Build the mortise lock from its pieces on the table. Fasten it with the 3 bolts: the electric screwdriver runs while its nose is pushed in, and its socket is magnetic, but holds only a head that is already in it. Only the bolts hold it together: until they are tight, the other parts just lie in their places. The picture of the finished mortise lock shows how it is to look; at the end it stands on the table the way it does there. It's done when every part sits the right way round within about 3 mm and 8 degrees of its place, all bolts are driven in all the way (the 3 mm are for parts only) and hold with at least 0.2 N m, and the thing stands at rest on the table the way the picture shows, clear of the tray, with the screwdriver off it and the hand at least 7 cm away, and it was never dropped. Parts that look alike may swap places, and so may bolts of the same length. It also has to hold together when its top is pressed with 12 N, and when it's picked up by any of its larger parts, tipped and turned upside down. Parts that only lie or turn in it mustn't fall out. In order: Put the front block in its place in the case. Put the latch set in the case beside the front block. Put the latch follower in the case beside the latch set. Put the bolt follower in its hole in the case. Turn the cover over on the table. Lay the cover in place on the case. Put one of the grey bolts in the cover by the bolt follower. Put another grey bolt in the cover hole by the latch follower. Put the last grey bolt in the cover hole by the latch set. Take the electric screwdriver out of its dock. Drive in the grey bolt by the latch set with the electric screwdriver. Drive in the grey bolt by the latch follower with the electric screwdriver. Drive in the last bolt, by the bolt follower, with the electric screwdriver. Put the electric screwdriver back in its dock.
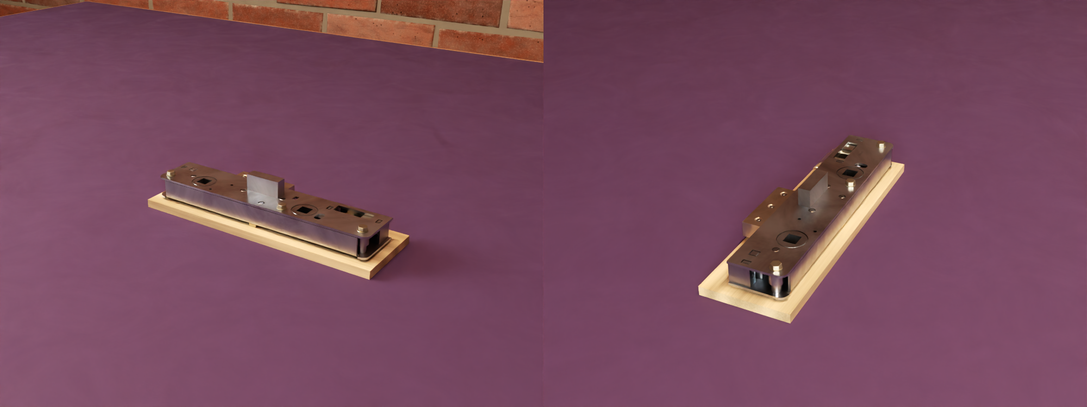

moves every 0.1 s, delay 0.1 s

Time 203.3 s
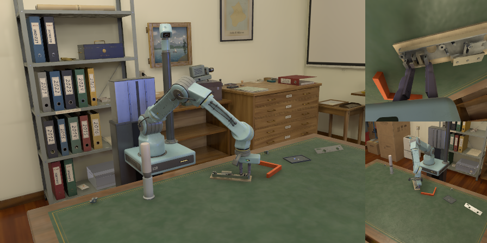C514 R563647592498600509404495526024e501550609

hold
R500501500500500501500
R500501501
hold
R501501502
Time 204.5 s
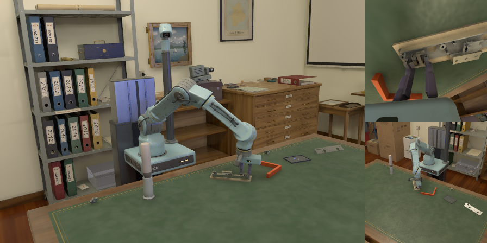C514 R563647592497599510404495526024e501550609

R500502501498500494500
hold
hold
hold
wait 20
R501501501500500500515
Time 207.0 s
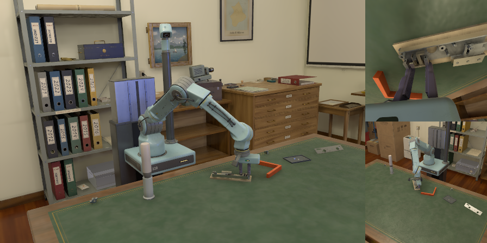C514 R563647592502600508403500526024e499548609

R501501501500500500506
hold
R499500499
R498500499
R498500500
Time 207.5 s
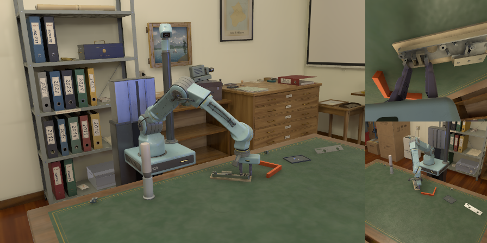C514 R563647592502600508403500526030e499548609

hold
hold
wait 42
R500498500
R500496500
R500493500
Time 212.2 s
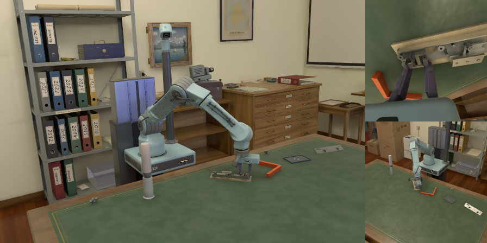C514 R562647592502600508403500526030e498548609

R500490500
R498488500500501500500
R496487500500503500500
R489488501499509501500
R480492503497516502509
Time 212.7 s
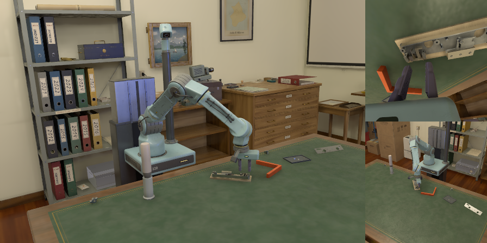C514 R561641592503600508404500530030e496543611

R470495505496524503500
R463497507495530503500
R458498507495533504500
R457499508496534504500
R457500508496535505500
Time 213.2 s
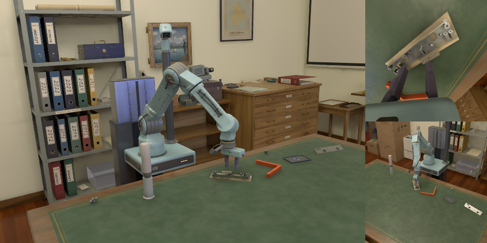C514 R542639595498600499432499574039e490529622

R456500507497534506500
R457500508498534507500
R456500508498534507500
R457500509499534507500
R456499509500534507500
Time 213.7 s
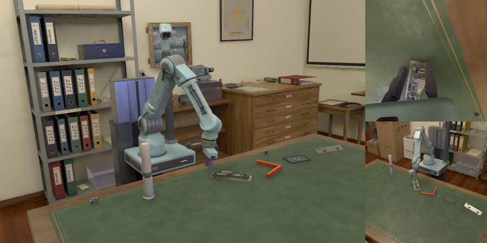C514 R515639600485599500499500600039e487522631

R456499509501534507500
R456499509502535506500
R457499510503534506500
R458498510504534506500
R459499510505534505500
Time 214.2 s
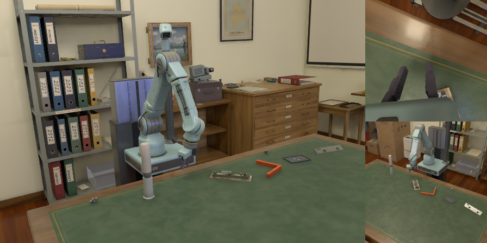C514 R491638606479596517561499579039e480519632

R459500510505534505500
R459499510505534504500
R459499509506534503500
R460499506506533503500
R461499502506533502500
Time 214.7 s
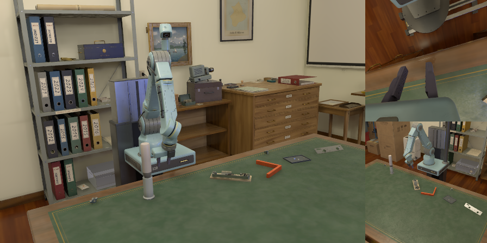C514 R469638611491592538597499526039e468518628

R461499497507534501500
R461500493507534500500
R461500490506534499500
R462500489506534498500
R462500489506535497500
